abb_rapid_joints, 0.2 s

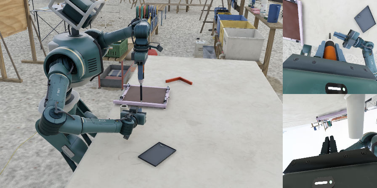R joints 31 69 -58 109 -22 47 -105, 381 -149 101, 9 99 -14, -100 9 0, 3. L joints 111 -5 -86 77 -69 96 84, 385 -111 270, 0 0 -100, 1 -100 0, 30. Torso joints 309. Base. Camera 586 -1358 738, -14 90 -41, 99 16 1
T_ROB_R: MoveAbsJ [31.2,69.4,-57.7,109.0,-21.6,46.7,-104.8], vmax, fine, tool0;
T_ROB_R: g_MoveTo 3.4;
T_ROB_L: MoveAbsJ [111.5,-5.0,-86.2,77.0,-69.3,96.4,84.2], vmax, fine, tool0;
T_ROB_L: g_MoveTo 30.1;
Set_torso [308.9];
Set_base [0.0,0.0,0.0];

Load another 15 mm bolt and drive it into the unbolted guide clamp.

T_ROB_R: MoveAbsJ [30.9,69.9,-57.4,108.8,-21.1,47.3,-105.2], vmax, fine, tool0;
T_ROB_R: g_MoveTo 6.7;
T_ROB_L: MoveAbsJ [111.5,-5.0,-86.2,77.0,-69.2,96.4,84.3], vmax, fine, tool0;
T_ROB_L: g_MoveTo 0.0;
